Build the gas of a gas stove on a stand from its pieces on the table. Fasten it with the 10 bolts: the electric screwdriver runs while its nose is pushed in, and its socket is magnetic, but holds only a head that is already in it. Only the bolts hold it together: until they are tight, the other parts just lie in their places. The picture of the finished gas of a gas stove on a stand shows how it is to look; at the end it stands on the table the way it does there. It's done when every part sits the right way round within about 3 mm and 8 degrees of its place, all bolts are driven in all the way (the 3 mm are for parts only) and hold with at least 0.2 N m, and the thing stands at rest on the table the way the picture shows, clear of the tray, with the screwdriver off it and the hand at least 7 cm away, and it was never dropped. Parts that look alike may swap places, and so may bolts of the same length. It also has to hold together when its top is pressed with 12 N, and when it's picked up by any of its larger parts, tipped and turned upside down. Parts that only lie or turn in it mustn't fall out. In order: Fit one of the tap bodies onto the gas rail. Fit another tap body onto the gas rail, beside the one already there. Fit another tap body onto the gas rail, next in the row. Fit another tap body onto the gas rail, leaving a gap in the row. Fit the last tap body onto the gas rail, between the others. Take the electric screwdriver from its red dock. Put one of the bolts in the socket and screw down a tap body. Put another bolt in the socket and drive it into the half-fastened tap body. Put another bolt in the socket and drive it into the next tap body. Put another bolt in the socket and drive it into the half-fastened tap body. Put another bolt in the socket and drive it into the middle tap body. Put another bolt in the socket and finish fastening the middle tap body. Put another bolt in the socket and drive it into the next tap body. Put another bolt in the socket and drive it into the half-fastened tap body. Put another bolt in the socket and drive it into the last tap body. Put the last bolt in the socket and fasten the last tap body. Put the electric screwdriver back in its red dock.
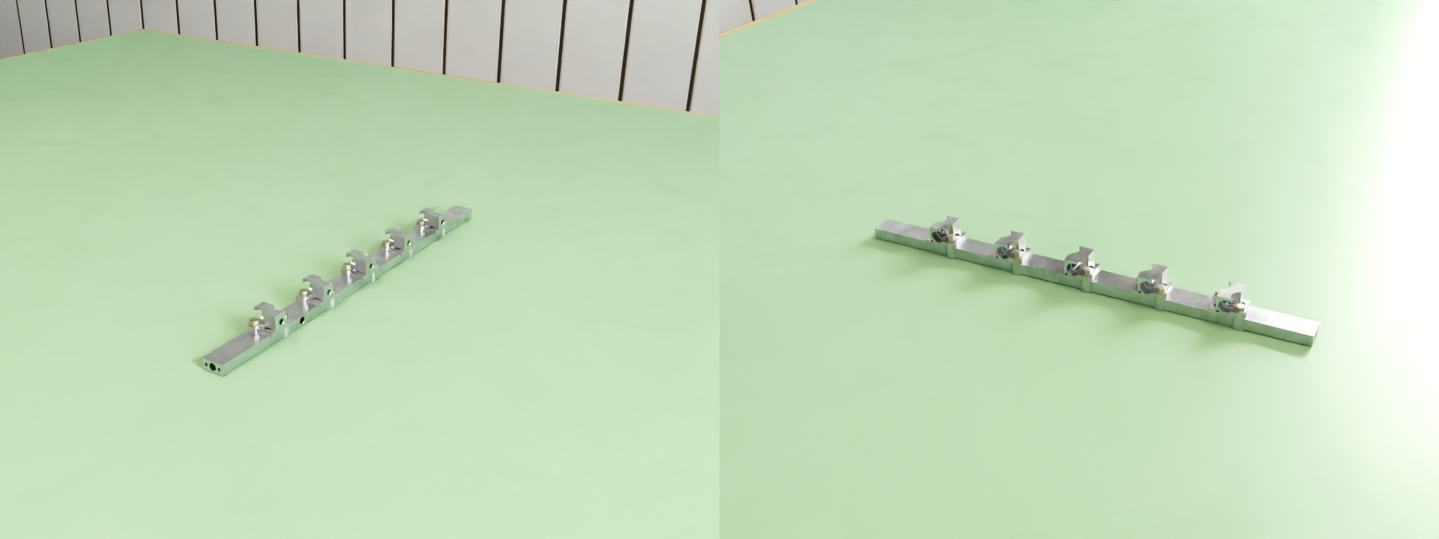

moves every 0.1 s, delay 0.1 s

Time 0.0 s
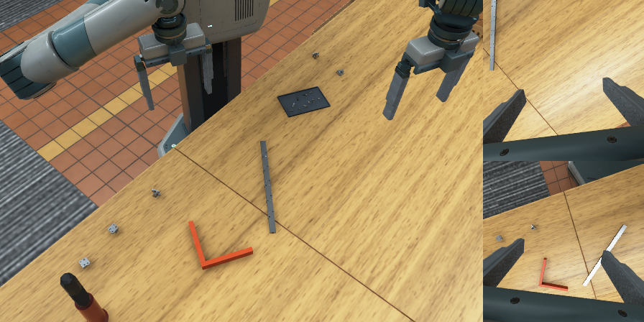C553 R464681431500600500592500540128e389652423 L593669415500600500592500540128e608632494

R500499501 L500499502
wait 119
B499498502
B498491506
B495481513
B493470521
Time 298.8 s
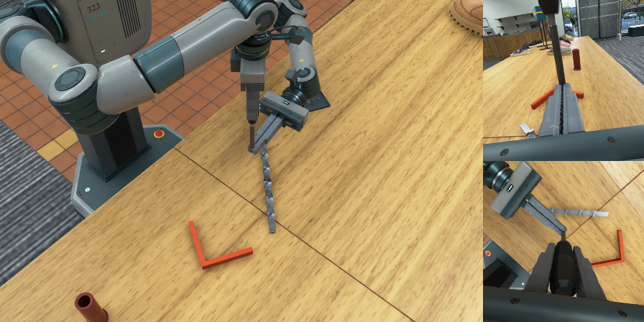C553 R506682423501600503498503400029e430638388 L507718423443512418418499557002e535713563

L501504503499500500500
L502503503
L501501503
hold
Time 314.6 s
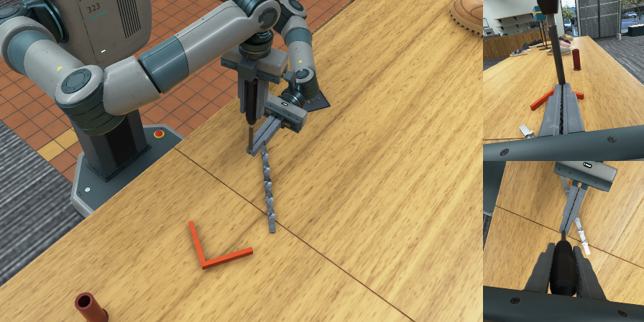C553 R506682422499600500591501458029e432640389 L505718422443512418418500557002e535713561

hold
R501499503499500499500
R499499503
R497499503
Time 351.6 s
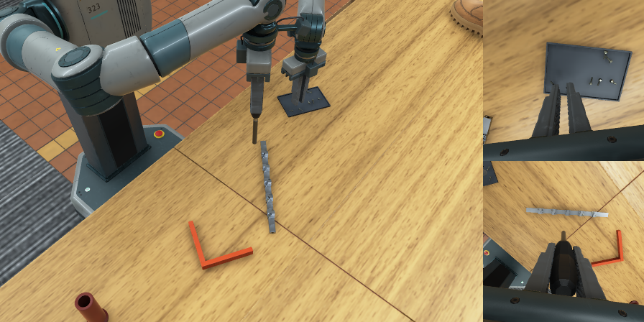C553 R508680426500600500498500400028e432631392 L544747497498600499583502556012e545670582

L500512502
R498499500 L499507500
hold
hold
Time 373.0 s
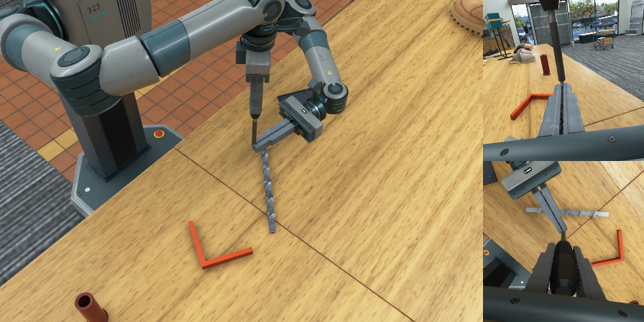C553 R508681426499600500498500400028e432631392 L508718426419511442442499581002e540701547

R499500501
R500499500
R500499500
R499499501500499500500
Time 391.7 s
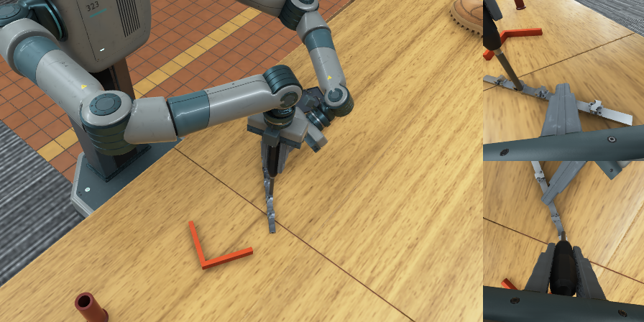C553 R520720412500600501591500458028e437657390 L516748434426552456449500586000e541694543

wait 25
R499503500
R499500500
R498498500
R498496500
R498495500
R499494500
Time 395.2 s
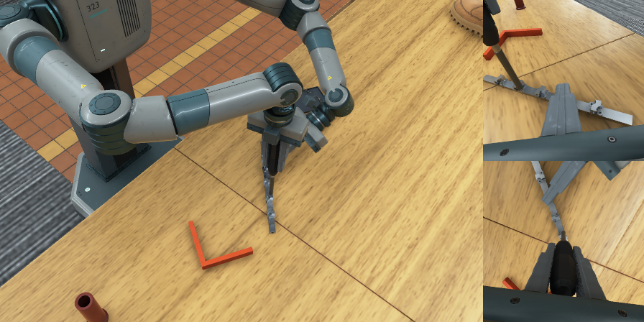C553 R520718412500600501591500458028e437655390 L517748434426552457449500586000e541694543

R499481500 L498500502
R496471500 L499493502
R492462499 L500486504501500498500
R486452499 L502478510503499497500
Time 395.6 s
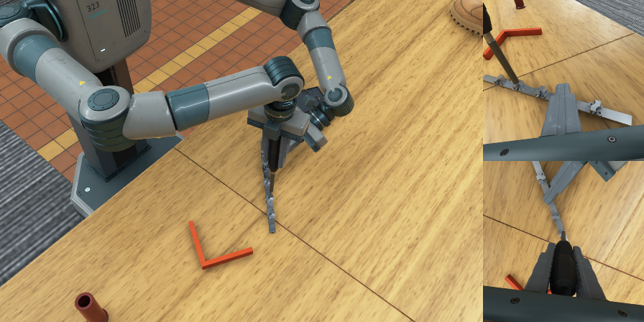C553 R520714412500600501591500458028e437653390 L516748435426552457449499586000e542694543

R481446499 L506476519505497495514
R477441500 L514481530509495492507
R476441500 L522489541513493489503
R478445499 L527496551516491487500e510461538
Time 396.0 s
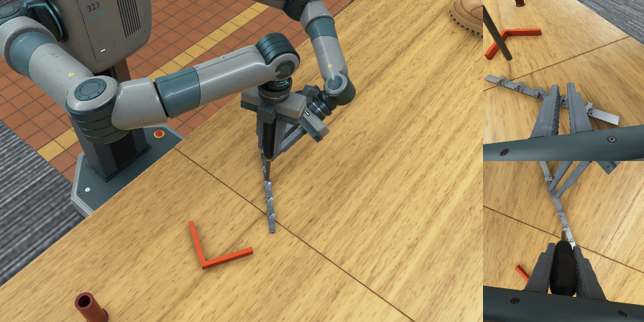C553 R516699411501600501591500458028e434644389 L518742439430557457447498585004e544687549

R481453498e489471500 L531500558518490485500
R486464499 L534503561519488484500
R491475500 L537504562519487483503
R494485500500501500500 L538505563519486482500
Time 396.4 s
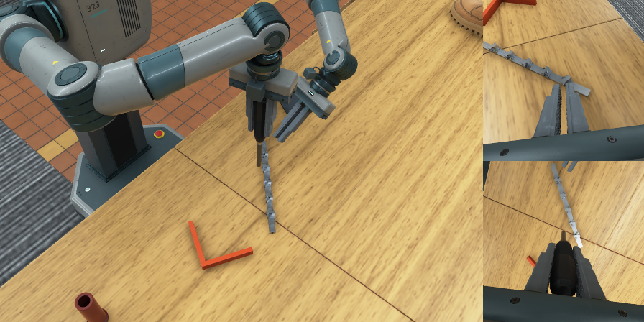C553 R510684411500600501591500458028e430635388 L527741455443573462438492578009e547675562

L539505564518486482500
L538504565517486482500e496471539
R498498500500500500500 L538503565516486482500
L536502564515486482500
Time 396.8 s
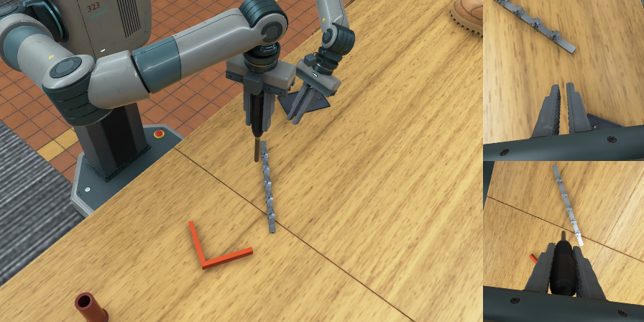C553 R509681411500600501590500457028e429633388 L539743475463588471425491566012e546666576

L533504560514486483500
L528508552511488485500
L522512541509491488500
L514516527506494492500
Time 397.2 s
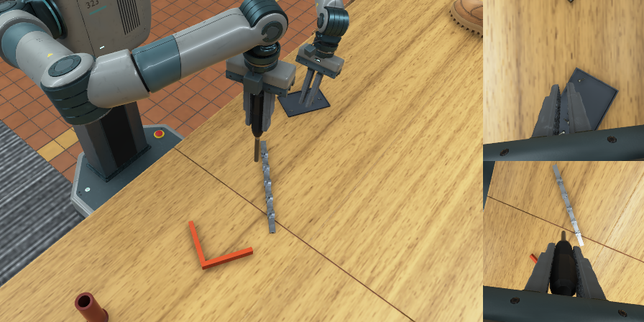C553 R509681411500600501591500458028e429632388 L550744493483597480415496553012e544660588

L507517516
L502514507502498497500
L500510503
L499505501
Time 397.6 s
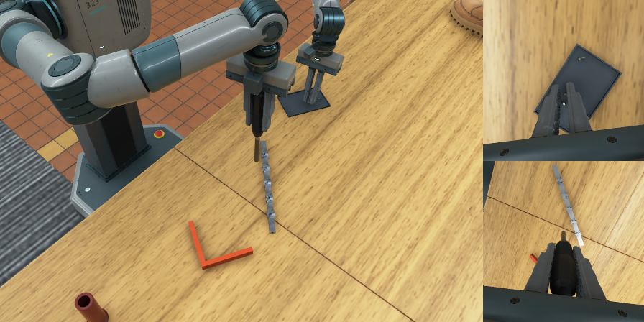C553 R509681411500600501591500458028e429632388 L553749500491598485412499548012e543661591

hold
L498500500500500500500
hold
hold
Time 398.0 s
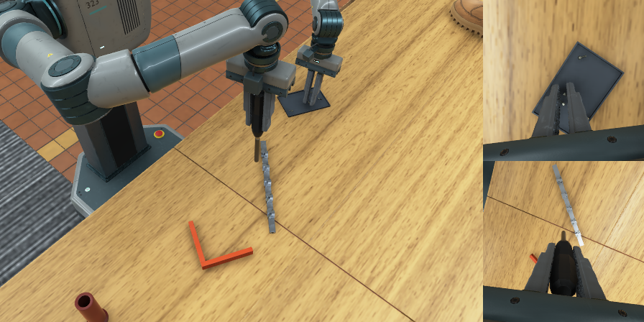C553 R509681411500600501591500458028e429632388 L553751500492598485412500548012e543662591

L499499500
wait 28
L499500500
L499502501
L499505501
L498507501500499500500
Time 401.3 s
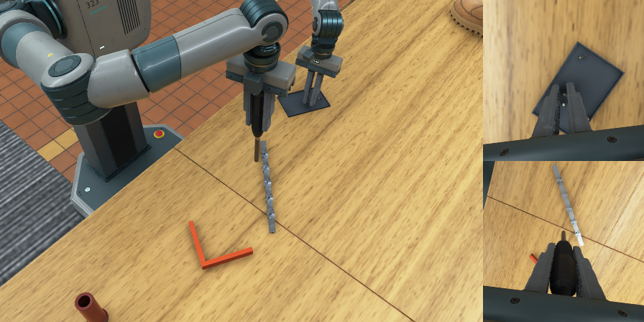C553 R509681411500600501591500458028e429632388 L553751500491598485412500548012e543662591

L499507500
L499506500
hold
hold
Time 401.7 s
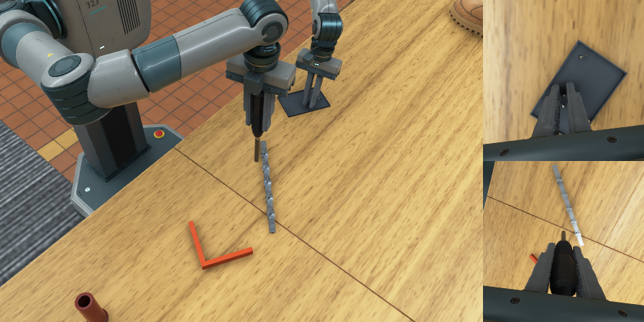C553 R509681411500600501591500458028e429632388 L553754501491598485412499547012e543663591

L499500500500500500496
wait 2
L498499500
L498498501
L495498503
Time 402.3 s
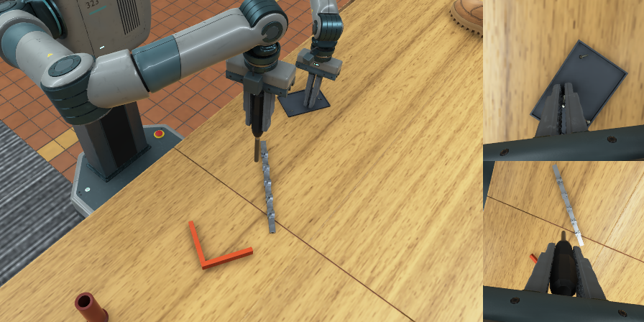C553 R509681411500600501591500458028e429632388 L554754501491598485412499547007e543663591

L492497506
L490498507
L491498507
L492499505
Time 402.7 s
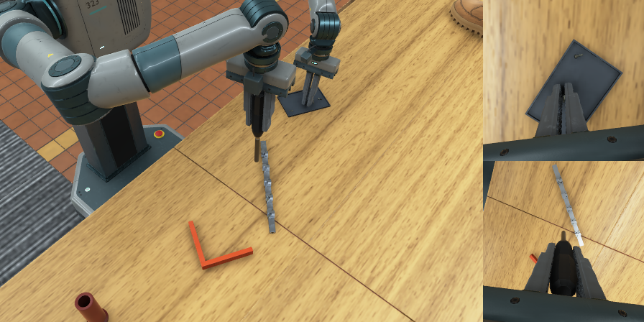C553 R509681411500600501591500458028e429632388 L552754502491598485412499547007e542663593

L495499503500500500504
hold
hold
L498498501
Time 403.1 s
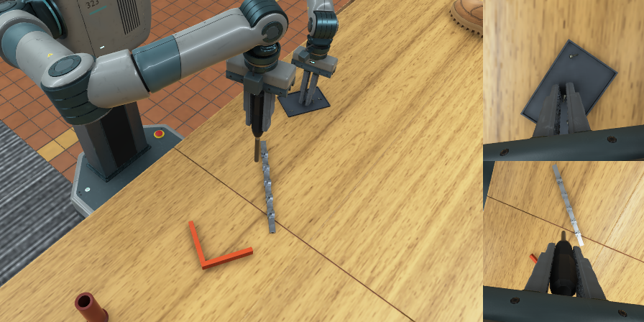C553 R509681411500600501591500457028e429632388 L550754503491598485412499547011e542663594

L498496501
L499493502501498499500
L499490502502495499500
L499490504503489499500
L499492507505484499500
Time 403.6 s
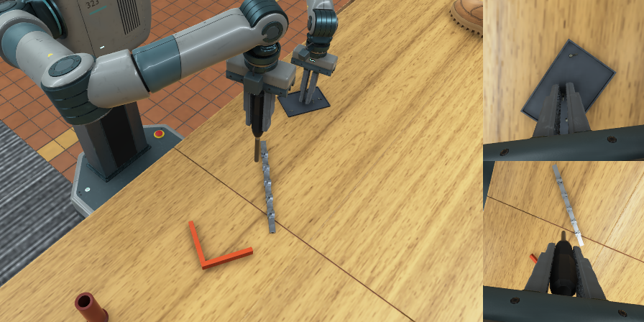C553 R509681411500600501591500458028e429632388 L550752504492599485410499544011e542663594

L499495509506480499500
L500497510507478498500
L500497510507477498500
L499497510507477498500e502495493
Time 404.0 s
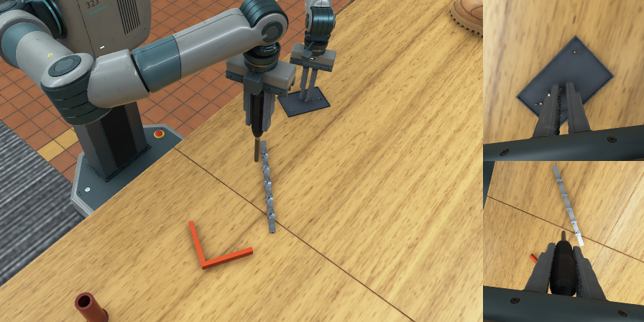C553 R509681411500600501591500458028e429632388 L551751506496599490403498525011e542662594

L499498510507477498500
L499498510507478498500
L499499509506480499500
L500498506505484499500
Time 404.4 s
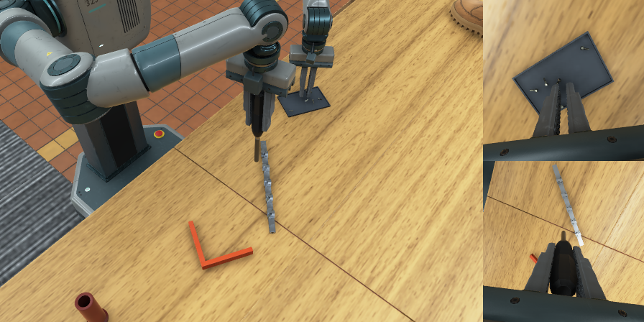C553 R509681411500600501591500458028e429631387 L551751509499600497400499501011e542660593

L499498504503489499500
L499498502
hold
R498498500
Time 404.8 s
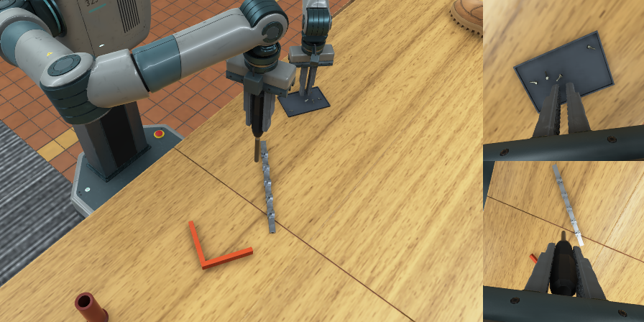C553 R509681411500600501591500457028e429631387 L551751510500600500401500489011e543660592

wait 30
L499499500500502500500
L499499499500506500500
L499500497500513500500
L498500495500523500500
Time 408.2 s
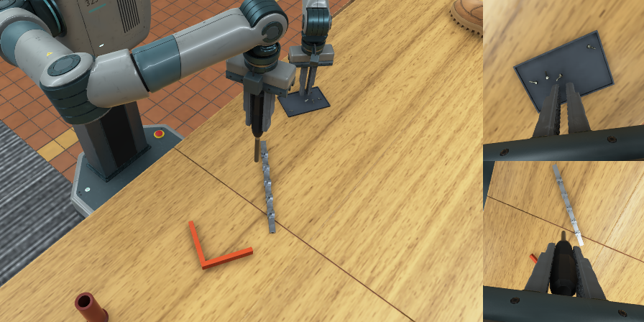C553 R509681411500600501591500458028e429631387 L551751511500600500400500491011e543660592

L498500492500533500504
L499500490500542500500
L499499489500545500497
L499499489500544500500e504498485
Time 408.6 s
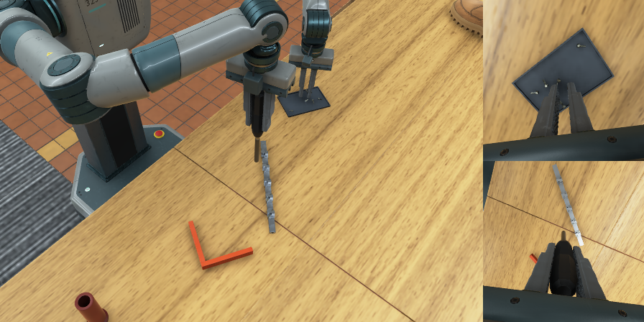C553 R509681411500600501591500458028e429631387 L551751508500600500402500520015e543660590

L498499490500538500500
L498499492500529500500
L499498495500519500500
L499498497
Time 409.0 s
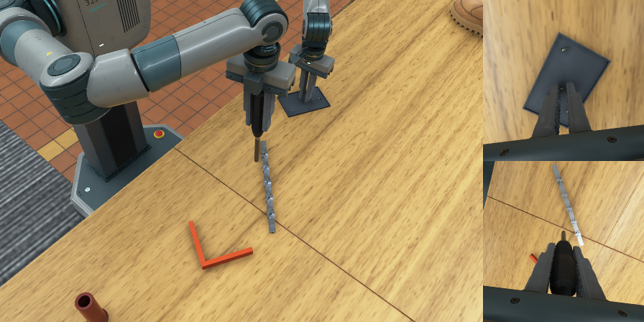C553 R509681411500600501591500458028e429631387 L551751505500600500419500559011e544660587

hold
hold
hold
hold
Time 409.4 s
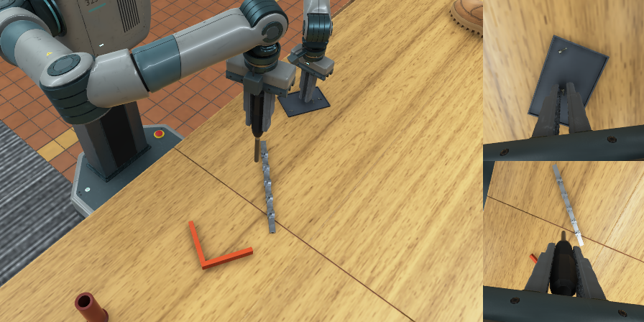C553 R509681411500600501591500458028e429631387 L551751505500600500424499565011e544660586

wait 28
L499500500
L499501500
L499504499
L499506499
L499507499
L499506499
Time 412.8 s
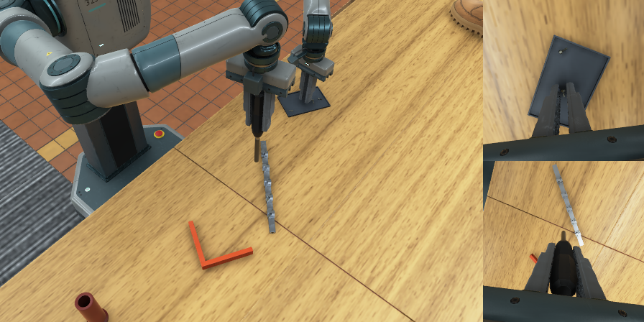C553 R509681411500600501591500458028e429631387 L551752504500600500424499565011e544660586

L499505500
hold
hold
L499499500
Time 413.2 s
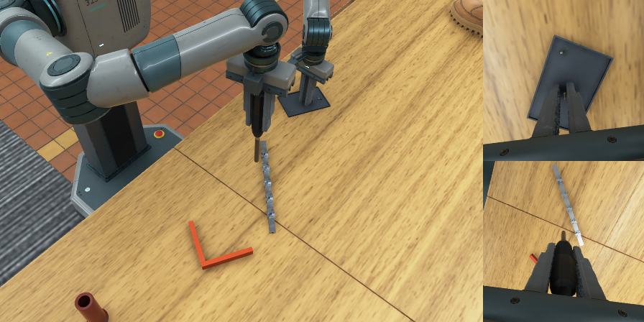C553 R509681411500600501591500458028e429631387 L551754504500600500424499565011e544661585

L499499500500501500496
hold
hold
hold
